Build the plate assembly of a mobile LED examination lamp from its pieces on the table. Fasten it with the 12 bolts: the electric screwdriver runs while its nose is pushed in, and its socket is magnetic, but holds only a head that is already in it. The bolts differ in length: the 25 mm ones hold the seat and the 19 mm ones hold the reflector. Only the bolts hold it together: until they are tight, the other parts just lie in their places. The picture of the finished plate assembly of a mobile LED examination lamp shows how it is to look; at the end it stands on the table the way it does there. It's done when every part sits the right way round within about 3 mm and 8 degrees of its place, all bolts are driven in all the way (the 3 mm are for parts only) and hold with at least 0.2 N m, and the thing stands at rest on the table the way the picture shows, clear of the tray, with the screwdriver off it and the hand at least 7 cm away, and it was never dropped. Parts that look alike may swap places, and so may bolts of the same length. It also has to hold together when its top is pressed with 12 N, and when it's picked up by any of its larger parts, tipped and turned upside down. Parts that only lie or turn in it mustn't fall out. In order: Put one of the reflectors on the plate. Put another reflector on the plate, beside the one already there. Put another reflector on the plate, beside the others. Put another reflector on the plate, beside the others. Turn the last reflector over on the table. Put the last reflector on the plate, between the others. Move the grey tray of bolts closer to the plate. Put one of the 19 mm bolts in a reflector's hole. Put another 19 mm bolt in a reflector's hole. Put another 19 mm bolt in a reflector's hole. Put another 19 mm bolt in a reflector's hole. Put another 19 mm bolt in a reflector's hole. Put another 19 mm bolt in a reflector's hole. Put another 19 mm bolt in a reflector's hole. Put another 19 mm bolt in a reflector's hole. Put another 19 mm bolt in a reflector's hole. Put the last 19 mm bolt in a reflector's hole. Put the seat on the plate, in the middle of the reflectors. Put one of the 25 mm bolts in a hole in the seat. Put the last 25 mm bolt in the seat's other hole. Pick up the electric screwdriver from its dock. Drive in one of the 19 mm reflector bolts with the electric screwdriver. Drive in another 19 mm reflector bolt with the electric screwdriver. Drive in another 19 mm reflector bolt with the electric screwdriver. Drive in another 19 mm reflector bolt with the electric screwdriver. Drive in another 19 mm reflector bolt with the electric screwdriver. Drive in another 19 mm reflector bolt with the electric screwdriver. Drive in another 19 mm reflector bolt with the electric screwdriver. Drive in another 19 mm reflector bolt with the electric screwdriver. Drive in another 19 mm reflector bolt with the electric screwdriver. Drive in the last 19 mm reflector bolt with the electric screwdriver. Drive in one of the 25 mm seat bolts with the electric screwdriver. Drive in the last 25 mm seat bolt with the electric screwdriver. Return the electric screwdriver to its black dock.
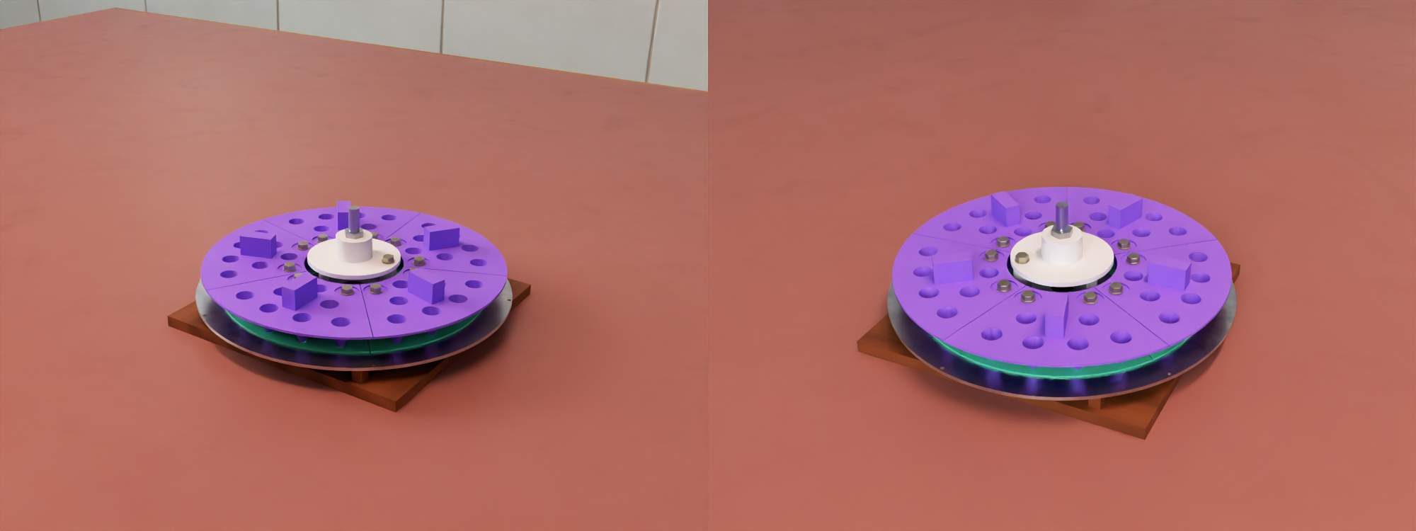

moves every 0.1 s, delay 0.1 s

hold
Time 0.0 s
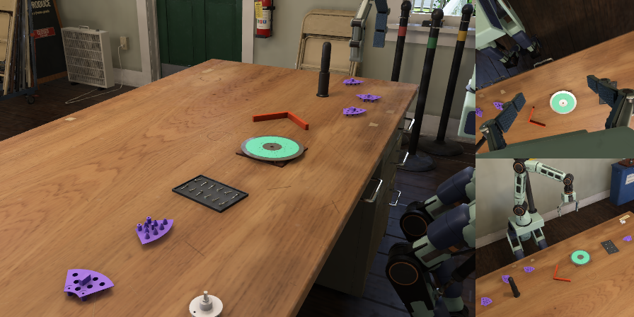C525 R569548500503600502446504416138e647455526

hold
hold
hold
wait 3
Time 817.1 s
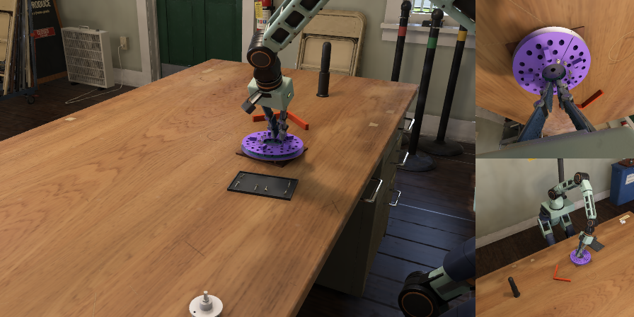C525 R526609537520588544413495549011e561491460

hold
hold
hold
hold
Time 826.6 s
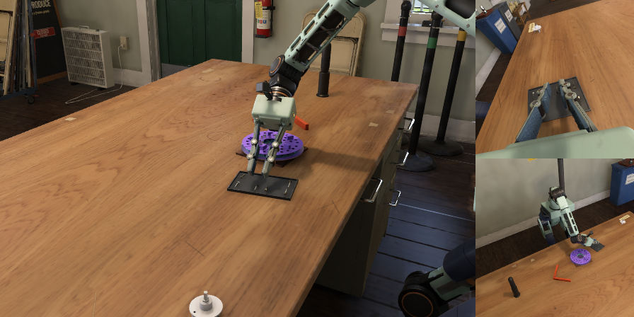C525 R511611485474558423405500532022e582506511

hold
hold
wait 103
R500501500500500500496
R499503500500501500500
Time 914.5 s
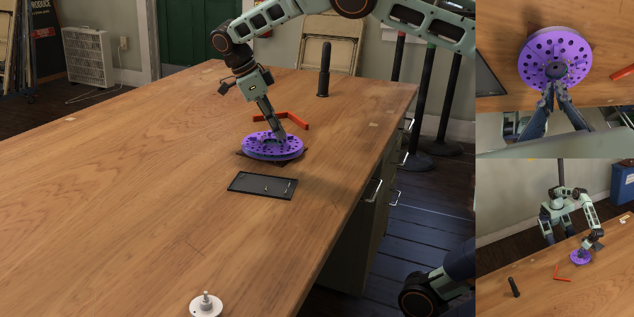C525 R526607531548588500504499600006e555513479

R500504500
R500503500
hold
R500501500
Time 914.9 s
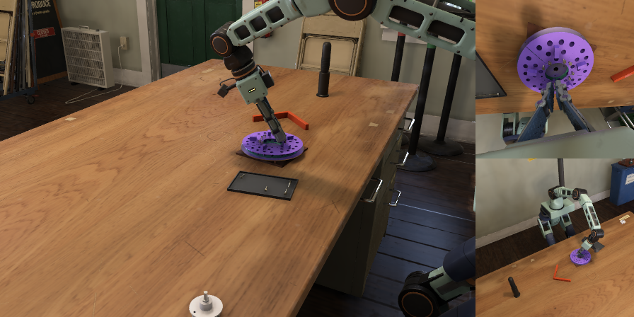C525 R526608531548588499504499600006e555514479

R500501500
R500502500
hold
hold
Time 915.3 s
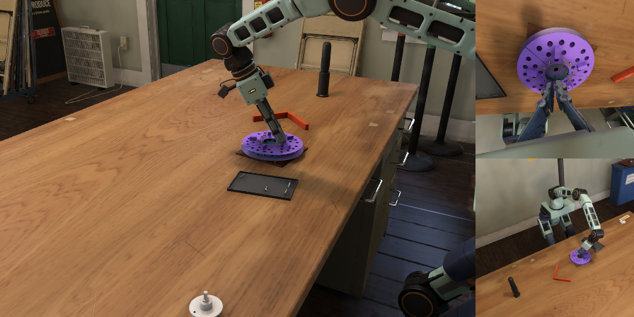C525 R526609531548588499504499600006e555514479

R500501500
hold
R500501500
R500501500
hold
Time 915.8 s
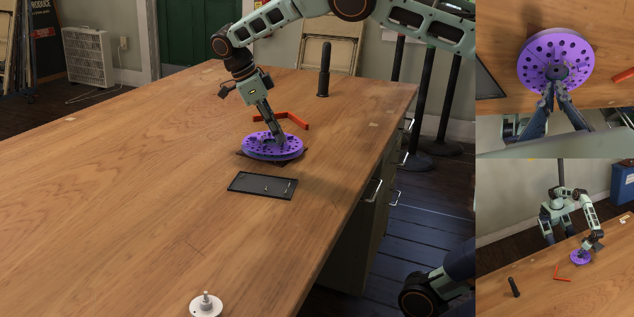C525 R526609531548588499504499600006e555514479

R500501500
hold
hold
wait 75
R500500500500500500505
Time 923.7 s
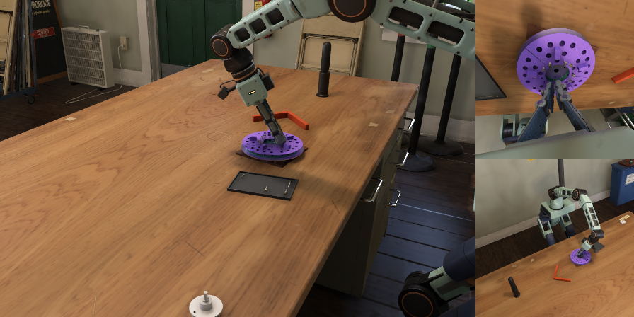C525 R526610531548588499504499600006e555514479

hold
hold
hold
hold
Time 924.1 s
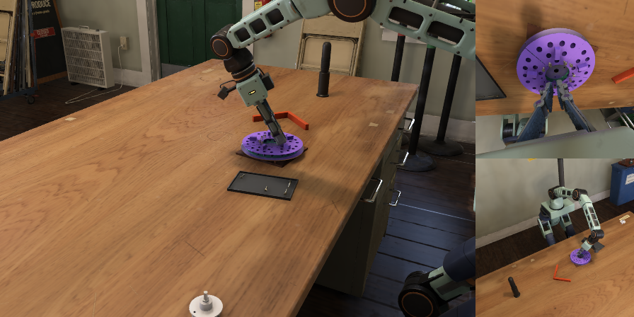C525 R526610531548588499504499600011e555514479

hold
hold
hold
hold
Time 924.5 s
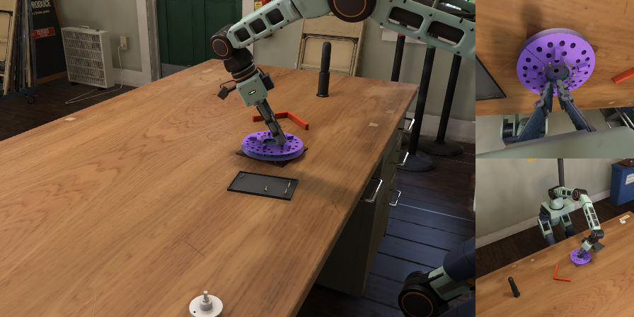C525 R526610531548588499504499600011e555514479

hold
hold
hold
hold
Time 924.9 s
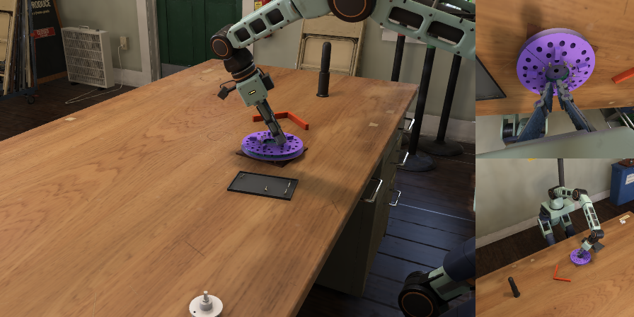C525 R526610531548588499504499600011e555514479

hold
hold
hold
hold
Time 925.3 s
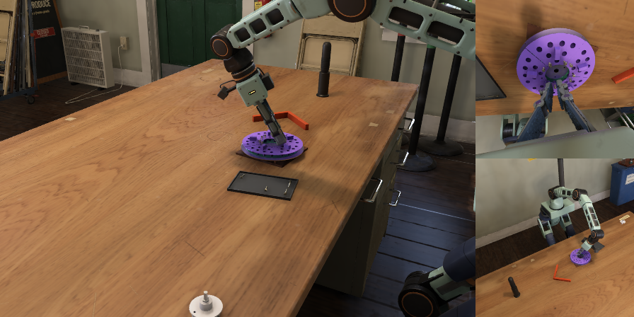C525 R526610531548588499504499600011e555514479

hold
hold
hold
hold
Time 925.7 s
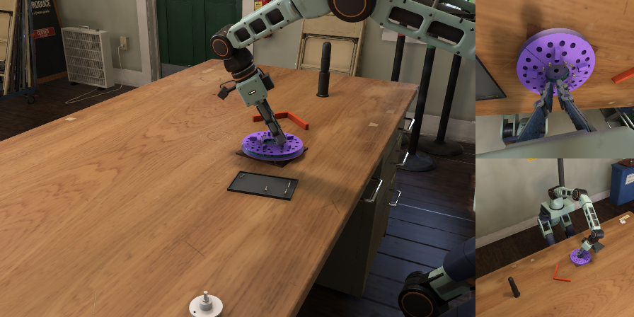C525 R526610531548588499504499600011e555514479

hold
hold
hold
hold
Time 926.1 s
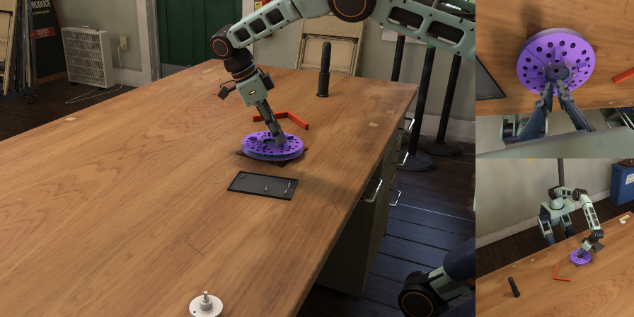C525 R526610531548588499504499600011e555514479

hold
hold
hold
hold
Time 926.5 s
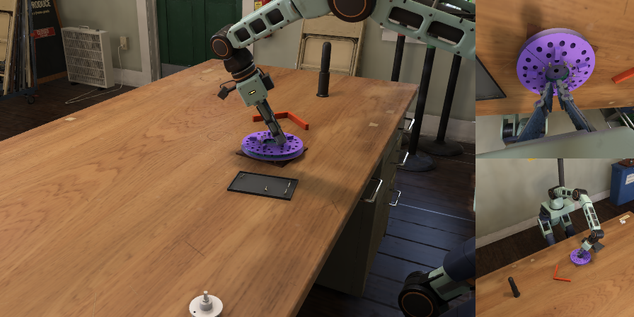C525 R526610531548588499504499600011e555514479

hold
hold
hold
hold
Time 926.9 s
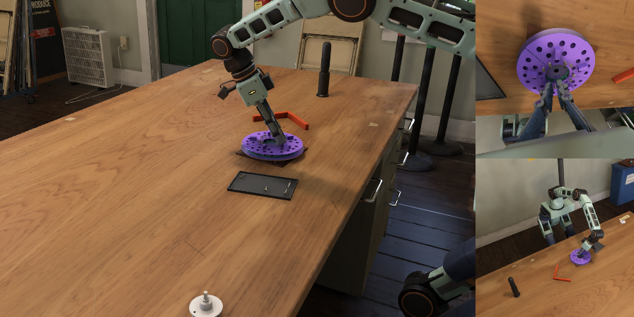C525 R526610531548588499504499600011e555514479

hold
hold
hold
hold
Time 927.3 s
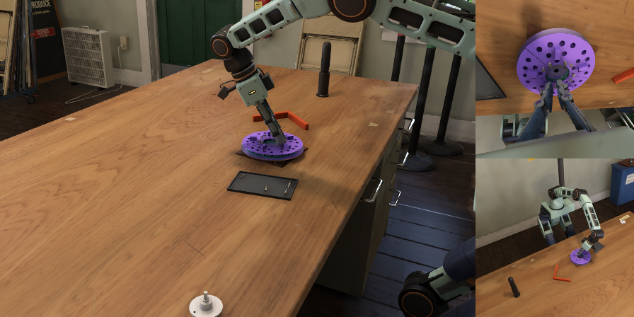C525 R526610531548588499504499600011e555514479

hold
hold
hold
hold
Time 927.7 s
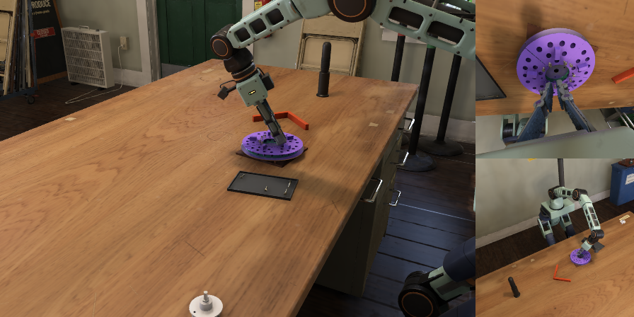C525 R526610531548588499504499600011e555514479

hold
hold
hold
hold
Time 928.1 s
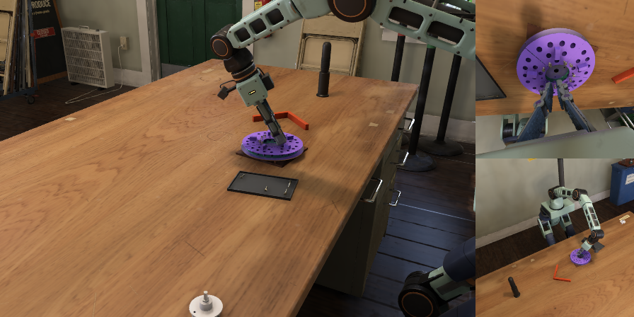C525 R526610531548588499504499600011e555514479

hold
hold
hold
hold
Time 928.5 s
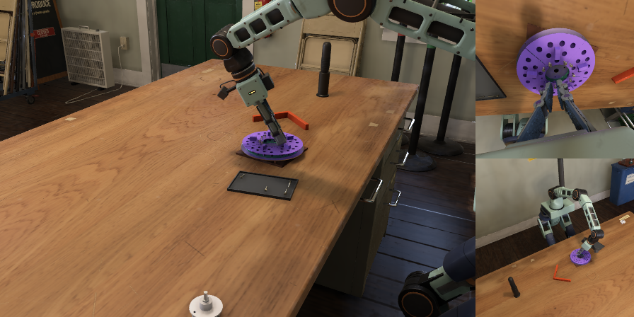C525 R526610531548588499504499600011e555514479

hold
hold
hold
hold
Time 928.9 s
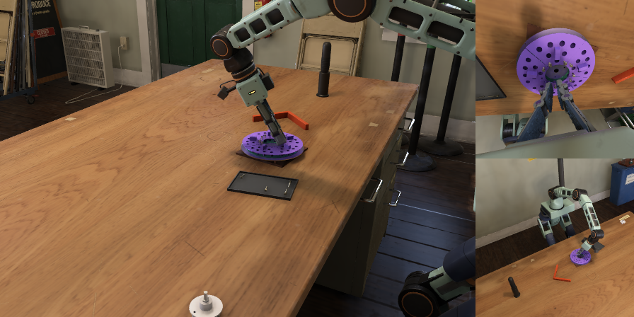C525 R526610531548588499504499600011e555514479

hold
hold
hold
hold
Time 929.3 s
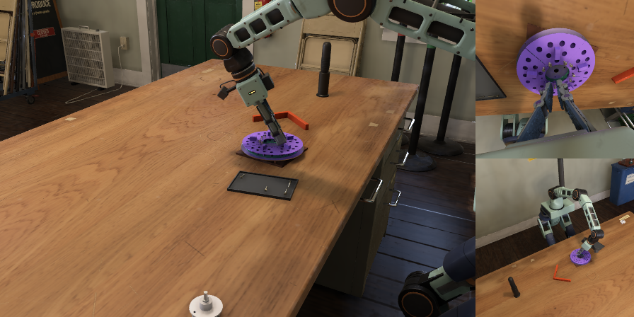C525 R526610531548588499504499600011e555514479

hold
hold
hold
hold
